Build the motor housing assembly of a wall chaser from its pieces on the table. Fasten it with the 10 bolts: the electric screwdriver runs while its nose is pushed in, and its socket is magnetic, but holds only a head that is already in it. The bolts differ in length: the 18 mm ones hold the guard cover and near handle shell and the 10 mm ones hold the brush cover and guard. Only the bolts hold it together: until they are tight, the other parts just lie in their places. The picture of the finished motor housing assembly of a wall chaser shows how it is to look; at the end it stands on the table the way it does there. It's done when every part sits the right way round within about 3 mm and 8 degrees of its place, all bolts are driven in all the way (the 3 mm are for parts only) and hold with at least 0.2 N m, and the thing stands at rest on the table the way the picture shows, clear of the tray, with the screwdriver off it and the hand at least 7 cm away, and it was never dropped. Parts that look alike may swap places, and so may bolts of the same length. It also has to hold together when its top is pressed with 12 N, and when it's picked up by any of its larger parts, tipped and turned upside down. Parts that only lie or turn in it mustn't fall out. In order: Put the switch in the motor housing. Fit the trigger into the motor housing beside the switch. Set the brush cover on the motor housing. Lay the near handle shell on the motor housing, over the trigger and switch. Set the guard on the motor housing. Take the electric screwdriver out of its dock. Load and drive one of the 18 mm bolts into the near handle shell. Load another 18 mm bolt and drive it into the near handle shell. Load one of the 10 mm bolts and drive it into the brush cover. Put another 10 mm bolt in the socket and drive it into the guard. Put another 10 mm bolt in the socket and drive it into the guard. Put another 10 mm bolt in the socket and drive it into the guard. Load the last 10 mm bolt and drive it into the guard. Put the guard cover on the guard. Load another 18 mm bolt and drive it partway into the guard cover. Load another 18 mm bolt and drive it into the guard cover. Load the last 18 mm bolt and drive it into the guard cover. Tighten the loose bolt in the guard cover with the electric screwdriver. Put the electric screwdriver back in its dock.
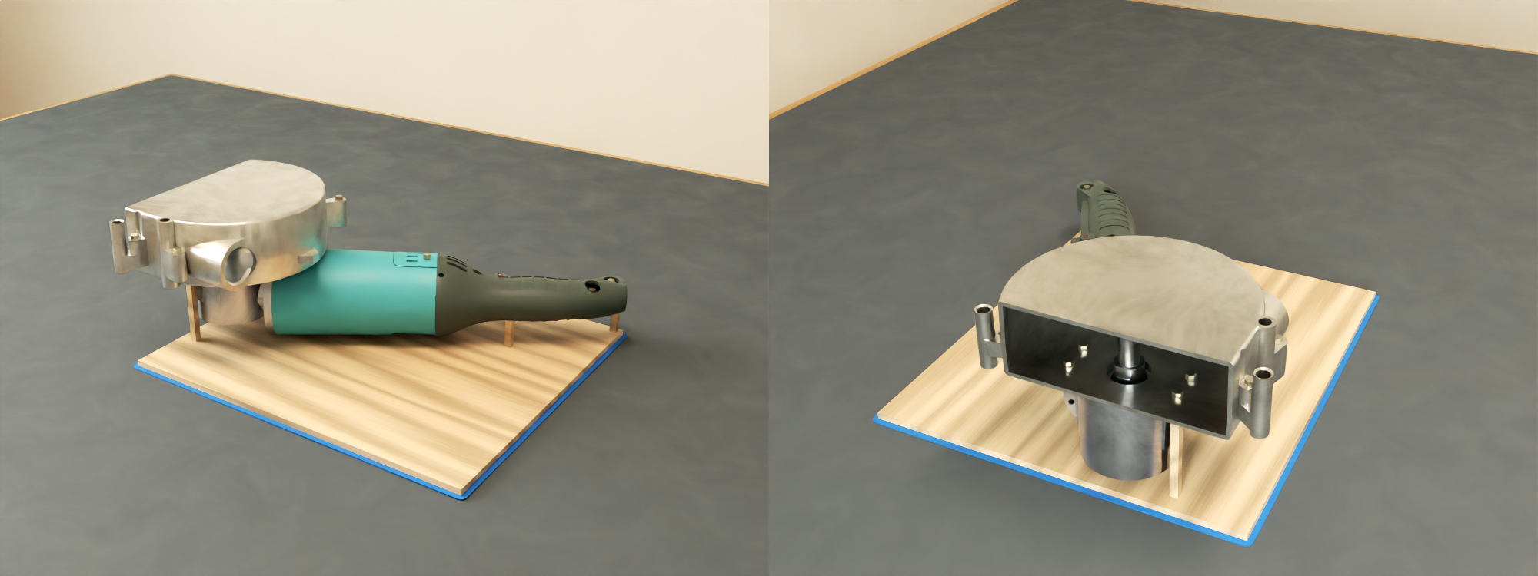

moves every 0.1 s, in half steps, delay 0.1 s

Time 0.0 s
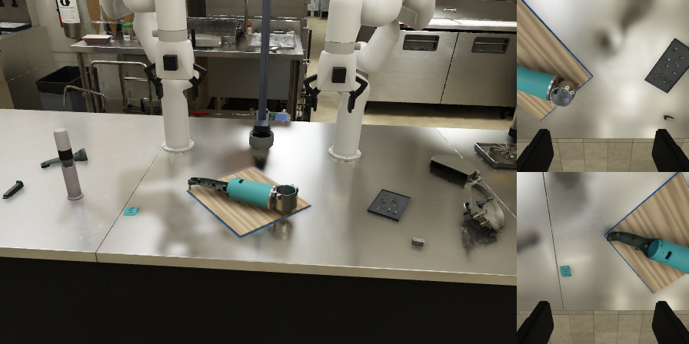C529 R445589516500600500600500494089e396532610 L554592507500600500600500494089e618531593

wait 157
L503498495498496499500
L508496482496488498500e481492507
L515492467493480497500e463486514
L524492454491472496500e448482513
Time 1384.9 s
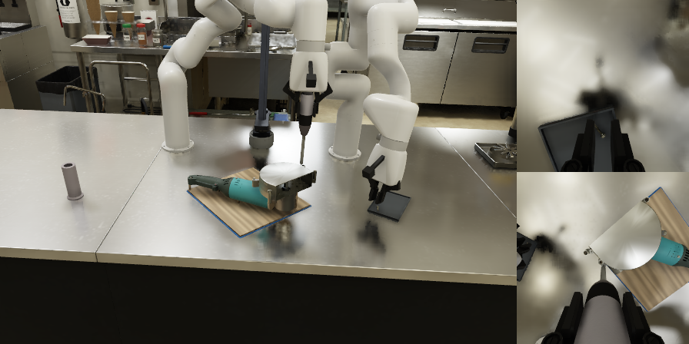C529 R536593508499598481400501506038e472543605 L592655495485598486434500575015e590527579

hold
R500498500
R500500500
R500502500
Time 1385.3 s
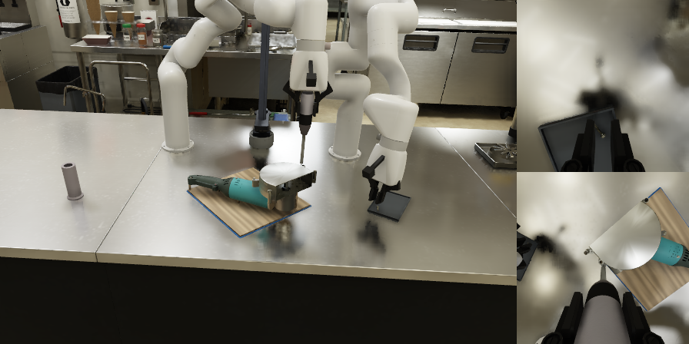C529 R536593508500598481400501506038e472543605 L592655495485598486434500575015e590527579

R500504500
R500506500
R500498500
hold
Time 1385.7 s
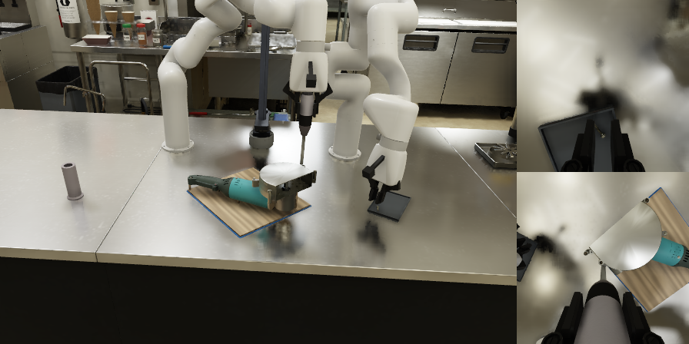C529 R536594508500598481400501506038e472543605 L592655495485598486434500575015e590527579

hold
hold
hold
hold
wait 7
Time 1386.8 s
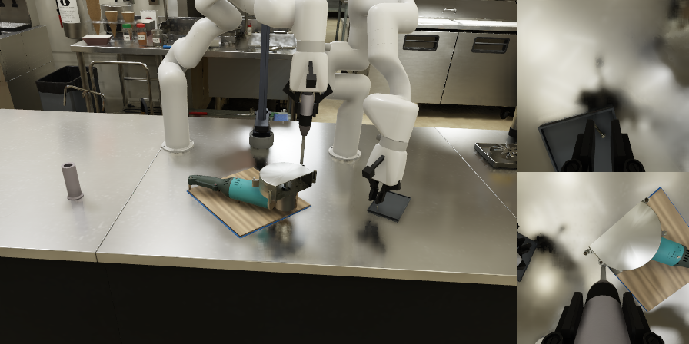C529 R536594508499598481400501506038e472543605 L592655495485598486434500575015e590527579

hold
R499498502
hold
R499496502
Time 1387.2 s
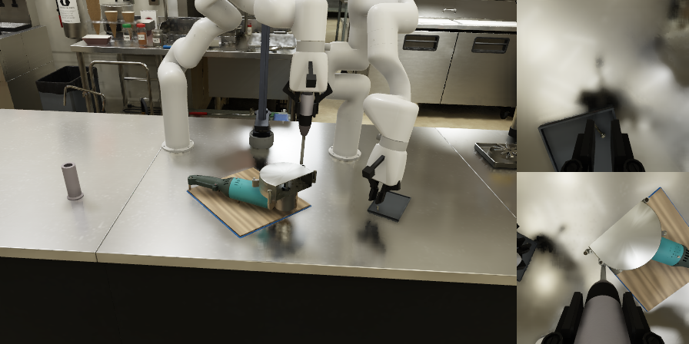C529 R536594508500598481400501506038e472543605 L592655495485598486434500575015e590527579

hold
R500494500
R500494500
hold
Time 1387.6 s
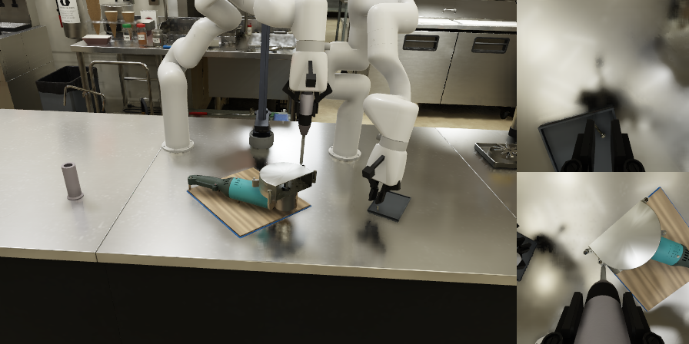C529 R536593508500598481400501506038e472543605 L592655495485598486434500575015e590527579

R499498502
R499500502
R500502500
R500504500
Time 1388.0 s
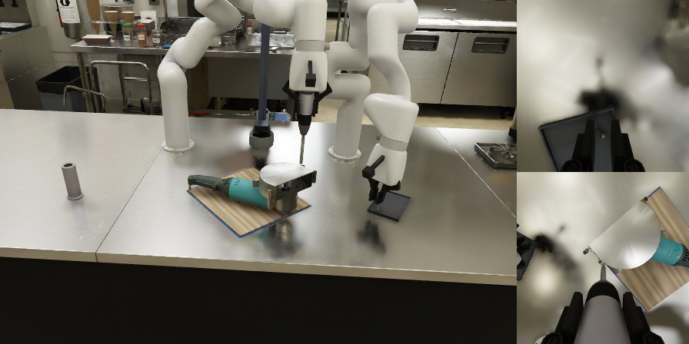C529 R536594508500598481400501506038e472543605 L592655495485598486434500575015e590527579

R502506501
R500498500
hold
R500498500
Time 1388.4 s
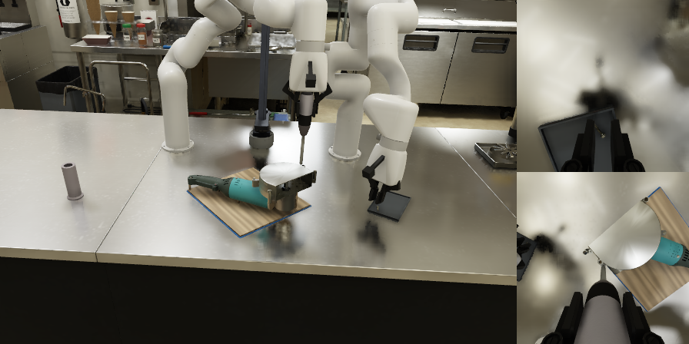C529 R536594508499598481400501506038e472543605 L592655495485598486434500575015e590527579

hold
hold
hold
hold
hold
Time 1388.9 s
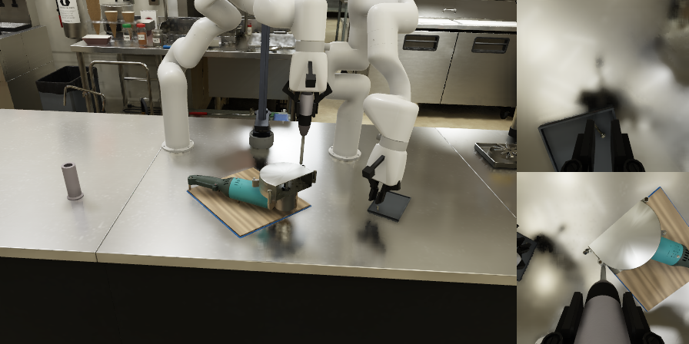C529 R536594508499598481400501506038e472543605 L592655495485598486434500575015e590527579

hold
hold
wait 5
R501498503
R501496503
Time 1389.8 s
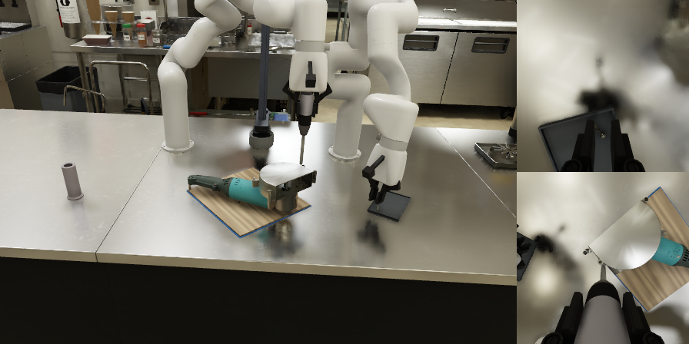C529 R536594508499598481400501506038e472543605 L592655495485598486434500575015e590527579

hold
R501494498
hold
R501494498
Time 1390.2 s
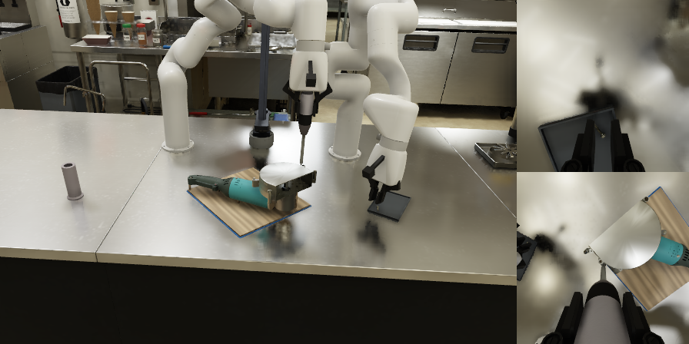C529 R536593508500598481400501506038e472543605 L592655495485598486434500575015e590527579

R500498500
R498500499
R498504499
R500504500
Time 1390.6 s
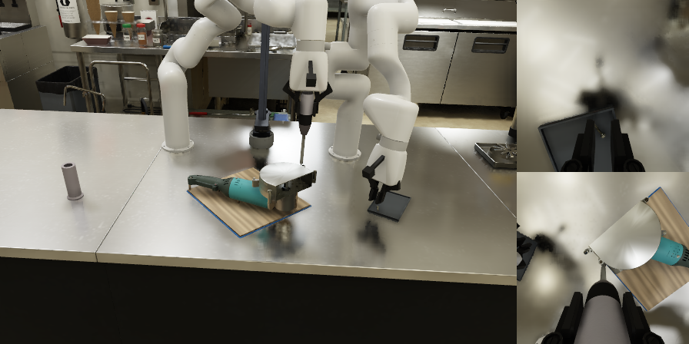C529 R536594508499598481400501506038e472543605 L592655495485598486434500575015e590527579

R502504501
R501508503
R500498500
hold
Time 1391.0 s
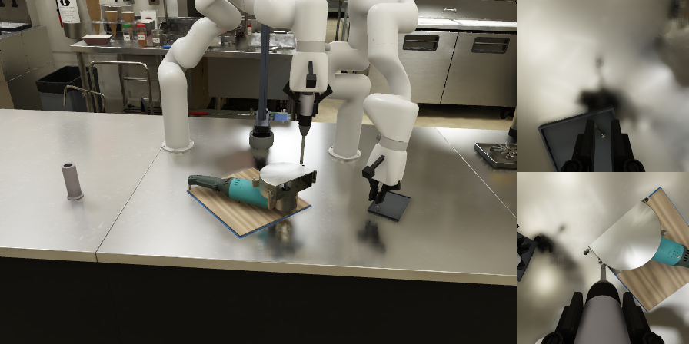C529 R536594508499598481400500506038e472543605 L592655495485598486434500575015e590527579

hold
hold
hold
hold
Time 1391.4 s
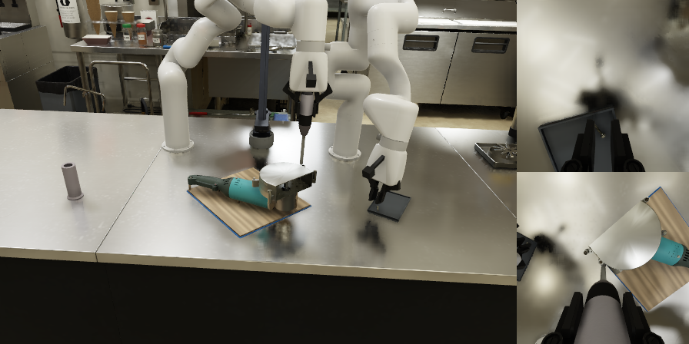C529 R536594508499598481400501506038e472543605 L592655495485598486434500575015e590527579

hold
hold
hold
hold
hold
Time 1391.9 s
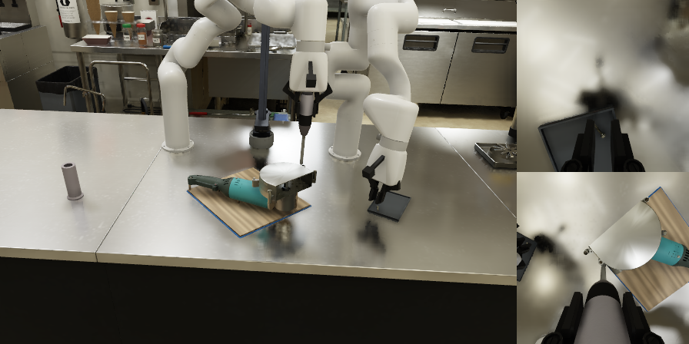C529 R536594508499598481400501506038e472543605 L592655495485598486434500575015e590527579

hold
hold
hold
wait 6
R499496502
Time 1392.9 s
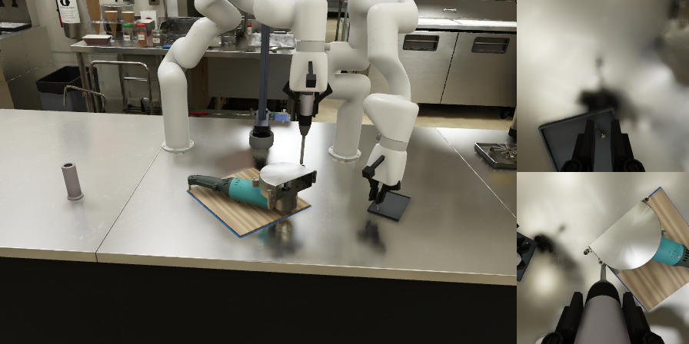C529 R536594508499598481400501506038e472543605 L592655495485598486434500575015e590527579

R499492502
R500488500
R501484498
R500486500
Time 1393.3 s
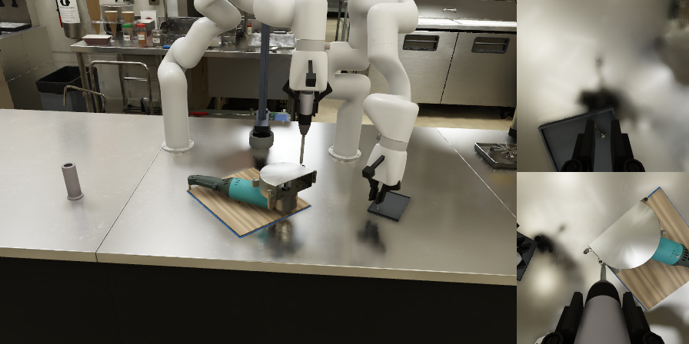C529 R536592508500598481400501506038e472542604 L592655495485598486434500575015e590527579

R500488500
R501490498
hold
hold
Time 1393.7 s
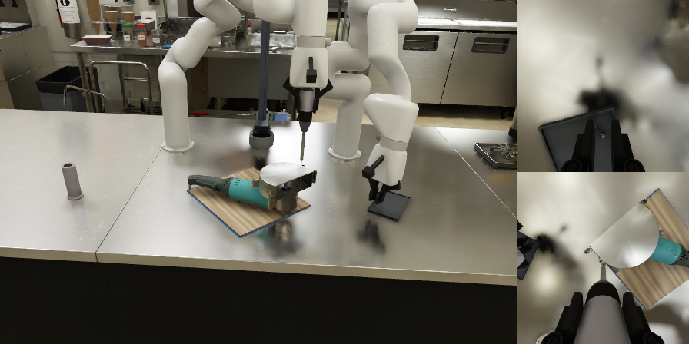C529 R536590508500598481400501506038e472542604 L592655495485598486434500575015e590527579

hold
hold
hold
hold
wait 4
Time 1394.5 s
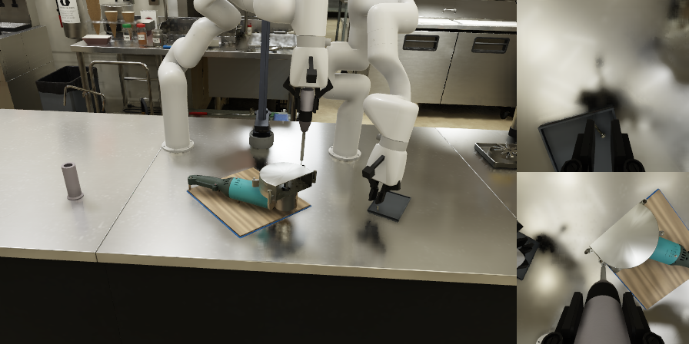C529 R536591508500598481400501506038e472542604 L592655495485598486434500575015e590527579

hold
hold
hold
hold
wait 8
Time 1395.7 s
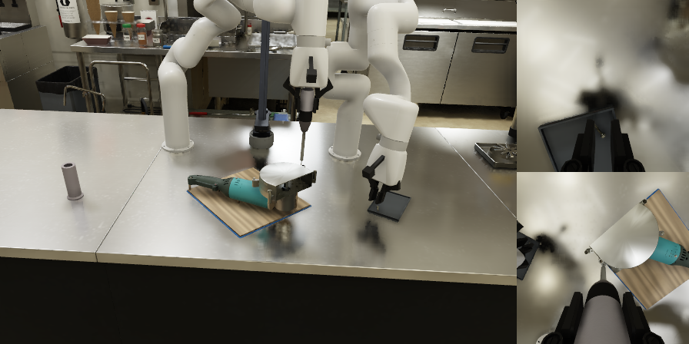C529 R536591508500598481400501506038e472542604 L592655495485598486434500575015e590527579

hold
hold
hold
hold
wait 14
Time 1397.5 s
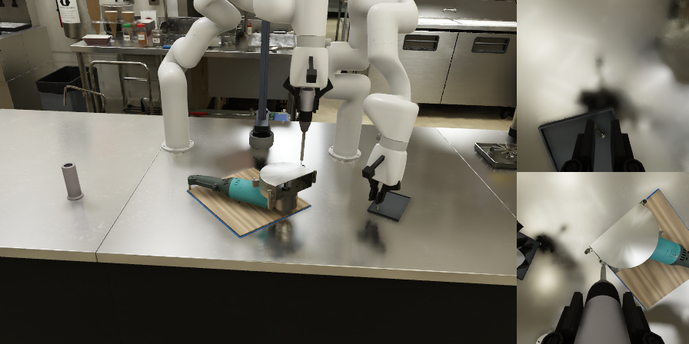C529 R536591508500598481400501506038e472542604 L592655495485598486434500575015e590527579

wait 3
R499500502
R500504500
R500506500
R500508500
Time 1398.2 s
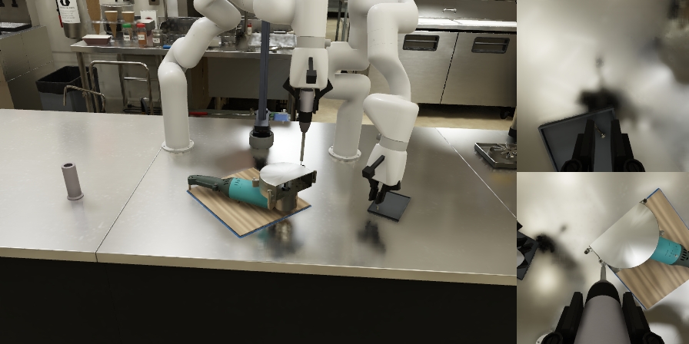C529 R536592508499598481400501506038e472542604 L592655495485598486434500575015e590527579

R500506500
R500506500
R500506500
R499506502
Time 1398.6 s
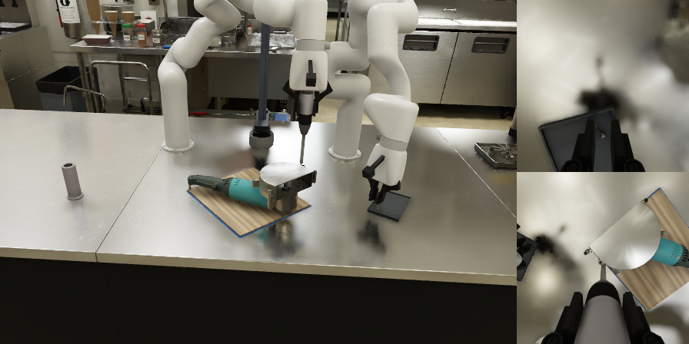C529 R536594508500598481400501506038e472542604 L592655495485598486434500575015e590527579

R502504501
R500504500
R500506500
R500508500
